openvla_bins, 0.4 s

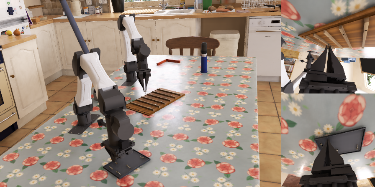R -99 240 1036, 9 93 36, 77 -30 57, 2. L 23 -19 1548, 11 95 -30, 99 -9 7, 6. Camera 1389, -7 -92 -38

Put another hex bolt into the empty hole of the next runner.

151 89 134 113 125 120 0 96 139 89 127 129 129 15
